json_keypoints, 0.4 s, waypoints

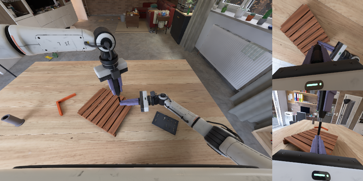R 460 91 81, -2 99 -12, 100 3 0, 2. L 462 102 200, -1 0 -100, 57 -82 0, 29. Base. Head 0 50. Camera 147 0 579, 64 0 -77, 0 -100 0
{"right": {"points": [463.1, -28.5, 95.7, 449.2, 90.3, 80.9, 471.0, 90.8, 80.9]}, "left": {"points": [462.9, 102.4, 320.3, 476.2, 82.0, 200.2, 448.2, 122.4, 200.3]}, "base": [0.0, 0.0, 0.000], "head": [-0.001, 0.873]}

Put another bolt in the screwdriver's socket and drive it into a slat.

{"right": {"points": [463.0, -28.6, 96.4, 449.9, 90.3, 82.5, 469.9, 90.8, 82.5]}, "left": {"points": [462.1, 101.2, 317.4, 464.7, 91.7, 197.4, 458.6, 110.7, 197.5]}}
